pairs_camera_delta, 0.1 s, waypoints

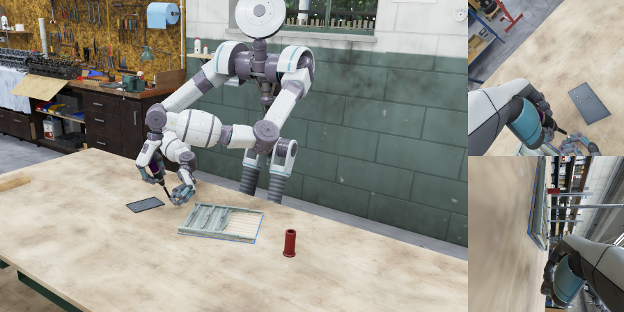R -268 209 1840, -60 69 -41, 64 10 -76, 0, tips 24 50 133, 28 66 135, 9 55 86. L -321 84 1742, 33 75 57, 65 -62 44, 23, tips 20 -30 153, 34 -72 154, 8 -74 154. Base. Camera 1608, 3 -94 -33

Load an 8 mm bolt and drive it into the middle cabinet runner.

R: position x=+1 y=-1 z=+0 rotation rx=-0.3 ry=+0.5 rz=+0.0 thumb thumb_x=+0 thumb_y=+4 thumb_z=-2 index index_x=+0 index_y=-3 index_z=-2 middle middle_x=+0 middle_y=+0 middle_z=+0 | L: position x=+6 y=+7 z=+9 rotation rx=+0.1 ry=+0.1 rz=+0.2 grip=-15 thumb thumb_x=+4 thumb_y=-36 thumb_z=-12 index index_x=-4 index_y=+19 index_z=-8 middle middle_x=+0 middle_y=+17 middle_z=-8 | base forward=+0 left=+0 turn_left=+0.0
